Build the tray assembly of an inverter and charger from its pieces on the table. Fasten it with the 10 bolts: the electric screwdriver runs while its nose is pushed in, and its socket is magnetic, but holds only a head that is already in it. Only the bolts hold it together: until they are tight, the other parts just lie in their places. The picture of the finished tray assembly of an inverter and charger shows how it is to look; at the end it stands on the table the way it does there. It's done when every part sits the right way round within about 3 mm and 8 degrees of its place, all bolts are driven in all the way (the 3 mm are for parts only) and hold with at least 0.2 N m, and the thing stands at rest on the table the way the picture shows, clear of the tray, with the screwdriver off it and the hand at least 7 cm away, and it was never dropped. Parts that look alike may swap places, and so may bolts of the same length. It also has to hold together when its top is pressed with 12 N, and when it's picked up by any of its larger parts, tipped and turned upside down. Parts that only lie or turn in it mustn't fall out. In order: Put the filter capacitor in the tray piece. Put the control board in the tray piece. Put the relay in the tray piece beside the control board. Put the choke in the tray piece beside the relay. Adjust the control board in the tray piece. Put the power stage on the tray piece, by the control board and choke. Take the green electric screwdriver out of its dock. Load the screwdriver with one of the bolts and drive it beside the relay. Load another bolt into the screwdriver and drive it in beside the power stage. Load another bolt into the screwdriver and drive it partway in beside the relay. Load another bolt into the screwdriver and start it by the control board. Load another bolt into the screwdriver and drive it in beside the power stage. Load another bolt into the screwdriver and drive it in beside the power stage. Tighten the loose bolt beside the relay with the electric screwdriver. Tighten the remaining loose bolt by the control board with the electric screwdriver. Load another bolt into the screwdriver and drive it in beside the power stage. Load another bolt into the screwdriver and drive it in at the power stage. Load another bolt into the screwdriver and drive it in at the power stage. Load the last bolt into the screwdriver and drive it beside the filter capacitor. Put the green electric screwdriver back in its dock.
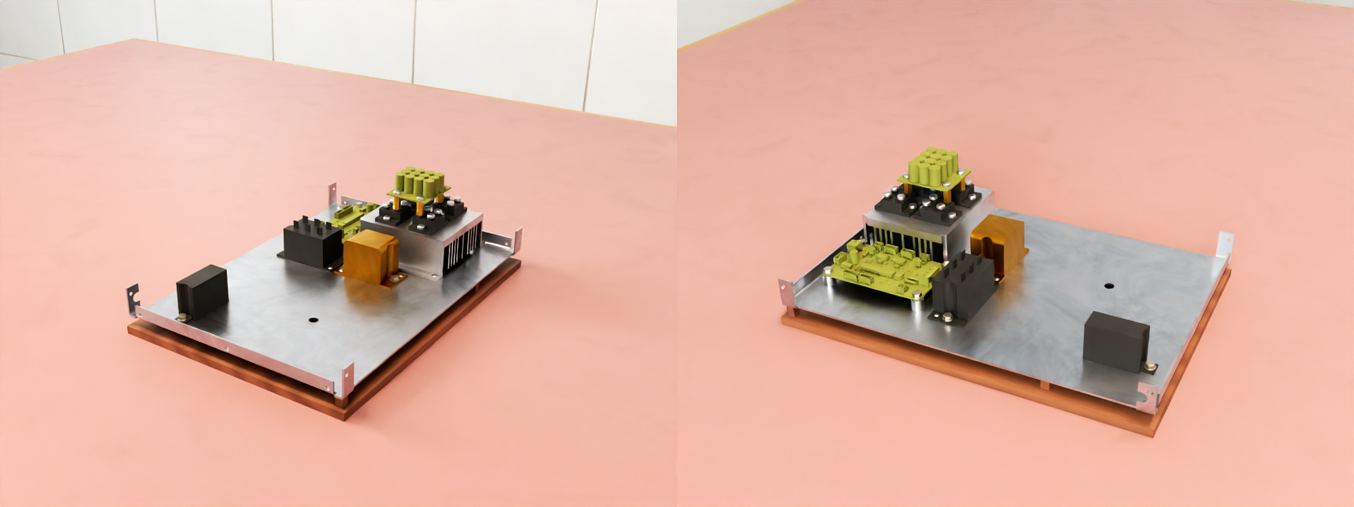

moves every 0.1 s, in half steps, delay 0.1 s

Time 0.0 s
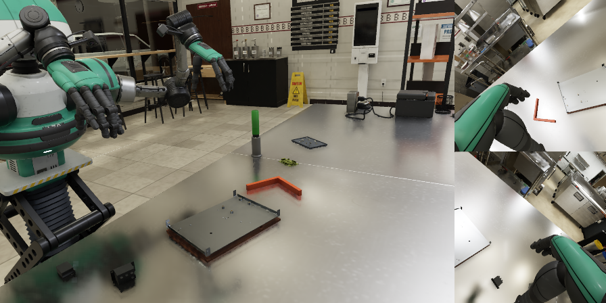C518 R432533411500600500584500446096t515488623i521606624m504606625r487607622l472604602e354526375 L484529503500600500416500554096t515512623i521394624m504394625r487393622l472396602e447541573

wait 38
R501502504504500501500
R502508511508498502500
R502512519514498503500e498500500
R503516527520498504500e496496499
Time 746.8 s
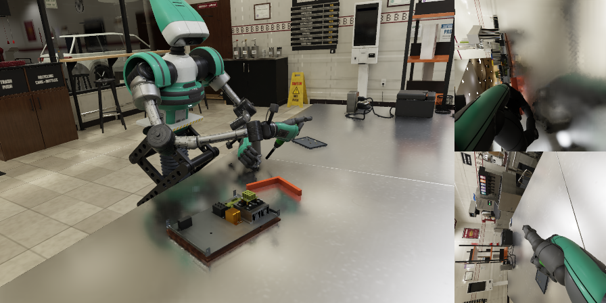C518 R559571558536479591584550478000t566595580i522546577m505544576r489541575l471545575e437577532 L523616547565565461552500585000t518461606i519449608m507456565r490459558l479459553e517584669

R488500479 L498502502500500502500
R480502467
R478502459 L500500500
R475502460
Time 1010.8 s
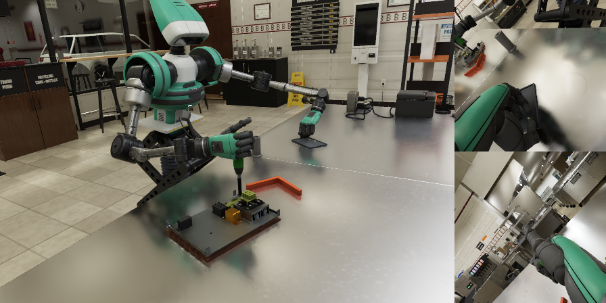C518 R515562486588494548547489412000t566595580i522544576m505541575r488540573l471545575e401586540 L590616634499600500578500563003t517466606i518439608m507457575r490459566l479461560e541550684

hold
Lt500501500
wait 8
Lt501501501
hold
hold
hold
hold
hold
Lt500500501
hold
hold
hold
hold
hold
hold
Lt499500500
hold
hold
Lt500501500
hold
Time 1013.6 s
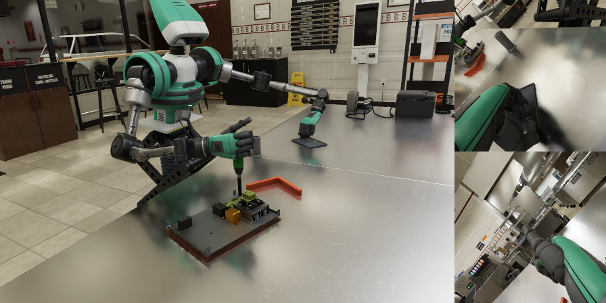C518 R515562486588494548547489412000t566595580i522544576m505541575r488540573l471545575e401586540 L590616634500600500578500563003t518466606i518439608m507457575r490459566l479461560e541550684

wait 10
L500502500
hold
L500500500
hold
hold
hold
hold
hold
hold
hold
Lt500499501i500502500
Lt500496500i500505500
hold
Lt500497500i501505500
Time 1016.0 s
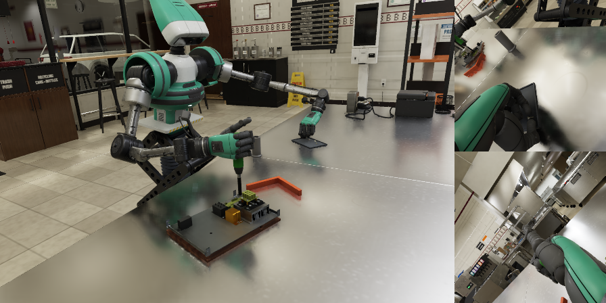C518 R515562486588494548547489412000t566595580i522544576m505541575r488540573l471545575e401586540 L590616634500600500578500563000t518464606i518443608m507457575r490459566l479461560e541550684

Lt500498500i501505500
Li501505499
Lt500498500
Lt500496500i500501500
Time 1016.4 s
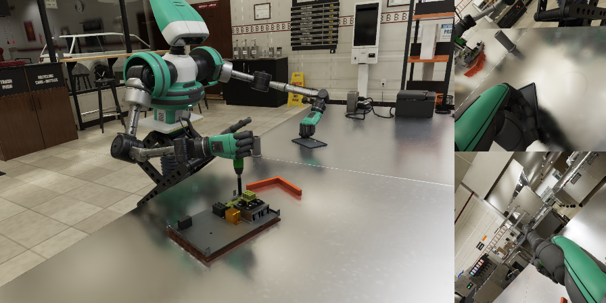C518 R515562486588494548547489412000t566595580i522544576m505541575r488540573l471545575e401586540 L590617634499600500578500563000t518462607i519448608m507457575r490459566l479461560e541550684

Lt500500499i500501499
Lt500498498i500504498m500500497r500500498l500500498
Lr500500497
Lt501497499m500500497l501500497
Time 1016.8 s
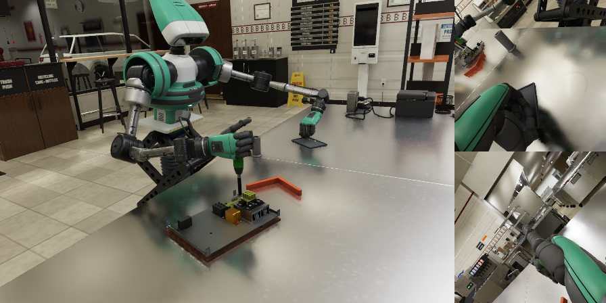C518 R515562486588494548547489412000t566595580i522544576m505541575r488540573l471545575e401586540 L590617634499600500578500563000t517461606i519450607m507457572r490459564l479461558e541550684

L500498500m500500497r500500497
L498496500m500500497r500500497l501499498
L498494500t500497499m500500497r500500497l500500498
L500492502m500500497r500500497l500500498
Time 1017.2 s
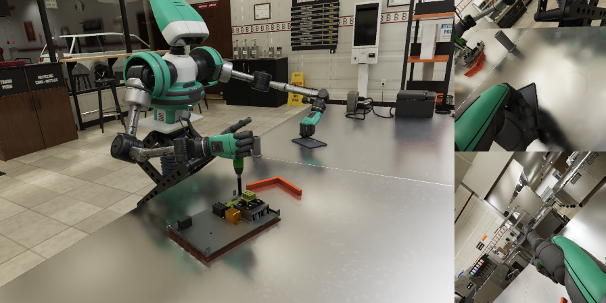C518 R515562486588494548547489412000t566595580i522544576m505541575r488540573l471545575e401586540 L590616634500600500578500563000t518461606i519450607m507457569r490459561l479460555e541550684

L500490500m500500497r499499498l500500498
L500492500m500499498
Lr500499499l500499499
Lr500499499
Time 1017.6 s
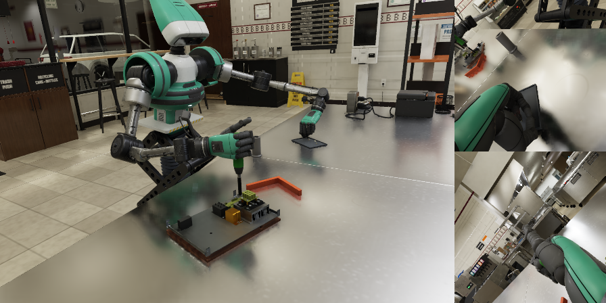C518 R515562486588494548547489412000t566595580i522544576m505541575r488540573l471545575e401586540 L590615634499600500578500563000t517461606i519450607m507456566r490458558l479459553e541549685

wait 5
L500492498500498498500r500500501
L505482495t500500499i500498499m500500502r500500502l500500502
L508474491t500503500i499494500m500503505r500500504l500501503
L508472489t500506501i499490501m499501507r500500504
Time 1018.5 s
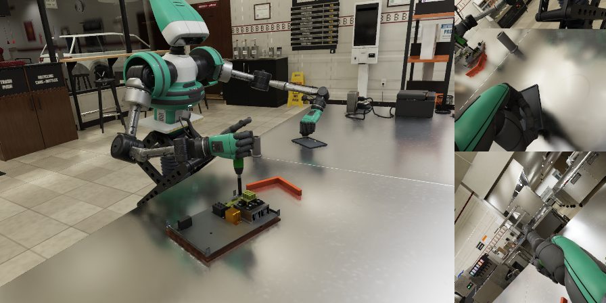C518 R515562486588494548547489412000t566595580i522544576m505541575r488540573l471545575e401586540 L590613634500600500577500564000t517461606i519448607m507456567r490458560l478459554e541548685

L506478491498500500500t500505501r500500504
L503488496m500499504r500500502l500500502
Lm500499502r500500502
Lr500501501
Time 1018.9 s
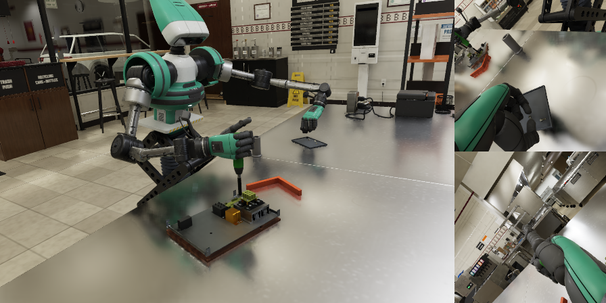C518 R515562486588494548547489412000t566595580i522544576m505541575r488540573l471545575e401586540 L592609632500600500577500564004t517466607i518439608m506457574r490458564l478460557e542547684

Lr500501501l500500502
Lr500501501
hold
Ll501501501
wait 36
L502500500500502500500
hold
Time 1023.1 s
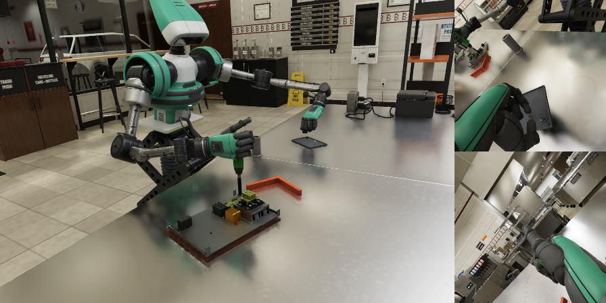C518 R515562486588494548547489412000t566595580i522544576m505541575r488540573l471545575e401586540 L592609632500600500577500564004t517467607i518439608m506456574r490459566l479461560e542547683

hold
hold
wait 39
L497502504
L495506505500498500500
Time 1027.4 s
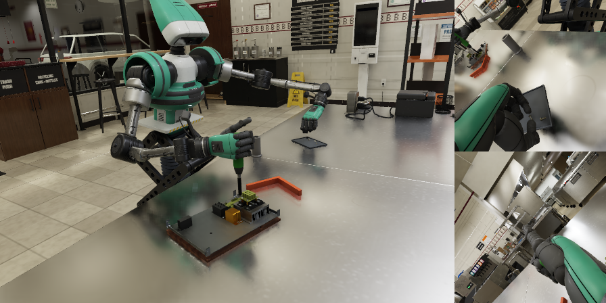C518 R515562486588494548547489412000t566595580i522544576m505541575r488540573l471545575e401586540 L592610632500600500578500563004t517467607i518439608m506456574r490459566l479461560e542547683

L492514509500496500500
L491522513500496500500
L492526511500496500500
L494522507
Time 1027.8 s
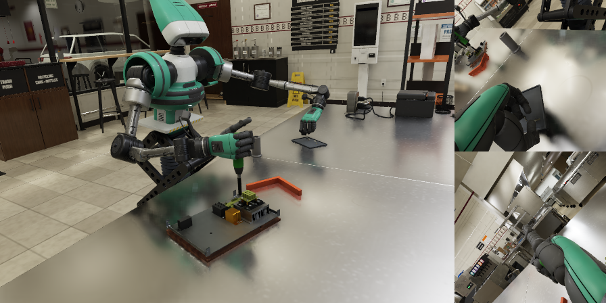C518 R515562486588494548547489412000t566595580i522544576m505541575r488540573l471545575e401586540 L590614634500600500576500565004t517467607i518439608m506456574r490459566l479461560e541549686

L497518504
L500510502
L500506502
hold
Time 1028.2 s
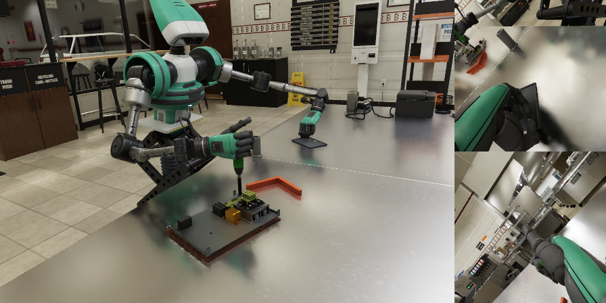C518 R515562486588494548547489412000t566595580i522544576m505541575r488540573l471545575e401586540 L590616634500600500576500565004t517467607i518439608m506456574r490459566l479461560e540550686

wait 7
L500500500
L500502500
hold
L500498500
hold
hold
hold
hold
hold
L498500500
hold
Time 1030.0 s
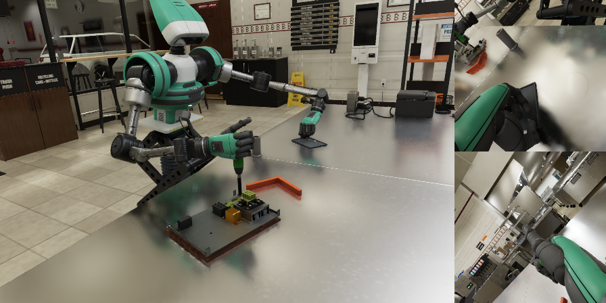C518 R515562486588494548547489412000t566595580i522544576m505541575r488540573l471545575e401586540 L590616634500600500576500565004t517466607i518439608m506456574r490459566l479461560e540550686

Lt500498500i500503500
L500502502t500496500i500506500
hold
L500500500i501506500
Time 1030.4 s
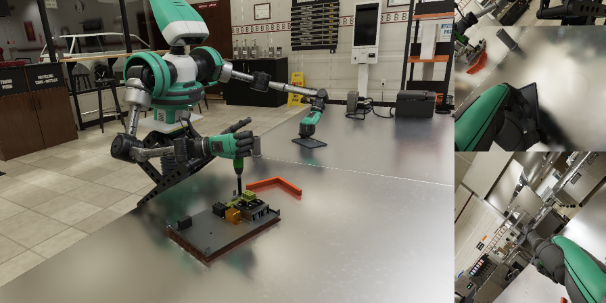C518 R515562486588494548547489412000t566595580i522544576m505541575r488540573l471545575e401586540 L590617634500600500576500565000t517463606i518444609m506456574r490459566l479461560e540551686

Lt500499500i501506499
Lt500498500
Lt500498500
Lt500501500
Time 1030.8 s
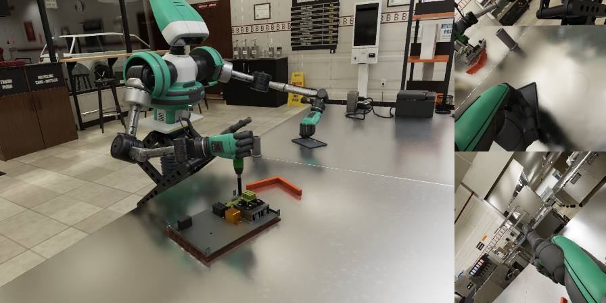C518 R515562486588494548547489412000t566595580i522544576m505541575r488540573l471545575e401586540 L590617634500600500576500565000t517462607i519448608m506456574r490459566l479461560e540551686

L500498500t500498498i500503498m500500499r500500499l500500499
L500496500t501497498i501504498m500500497r500500497l500500497
L500494500i501504498m500500497l501500497
L500490500m500500497r500500497
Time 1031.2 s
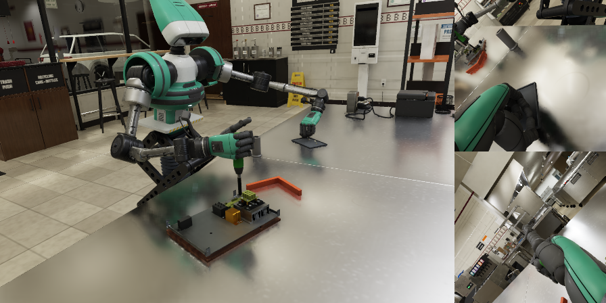C518 R515562486588494548547489412000t566595580i522544576m505541575r488540573l471545575e401586540 L590616634500600500576500565000t518462606i520449608m506456572r490460563l479461557e540550686

L500488502t500496498m500500497r500500497l501499497
Lm500500497
L500496502m500500497r500499497
Lm500500497l500499498
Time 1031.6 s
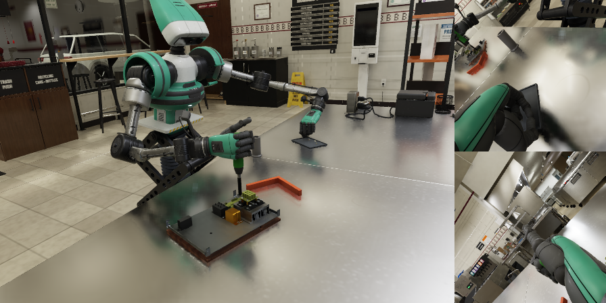C518 R515562486588494548547489412000t566595580i522544576m505541575r488540573l471545575e401586540 L590615634500600500576500565000t518462606i520449608m506456569r490460560l479460555e541550686

hold
Lm500499498r499499499
hold
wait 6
R500494502 L498496500
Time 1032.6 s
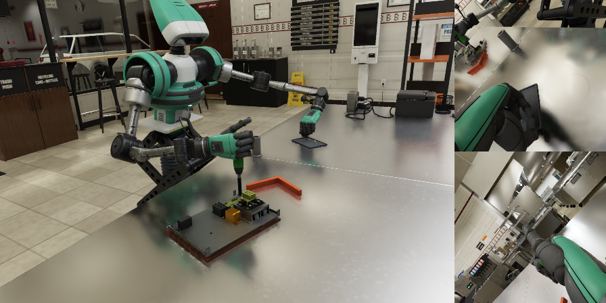C518 R515562486588494548547489412000t566595580i522544576m505541575r488540573l471545575e401586540 L590615634500600500576500565000t518462606i520449608m506455565r490458558l479459553e541550687

R501490504502498502500 L498488498
R512486513505492505500 L493476493498498498500
R523482525511484508500 L487460485497498493500
R538482544516478513500 L476450477494496491500
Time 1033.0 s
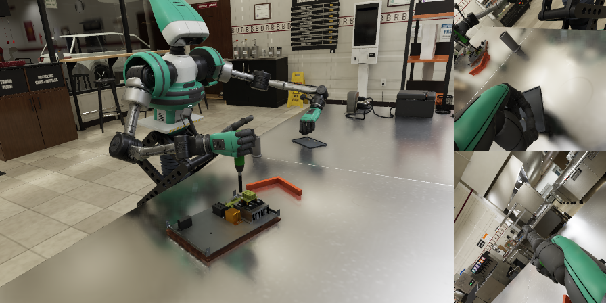C518 R518560488585494552552494415000t566595580i522544576m505541575r488540573l471545575e400583536 L589610633503600499575499566000t518462606i520449608m506455565r490458558l479459553e540549690

R551488561519472516500 L466442467490494488500
R559494573521470517500 L456446454488494487500
R561498580521470517500 L450454443489494485500
R561504584521472517500 L446464436489494485500e493490525
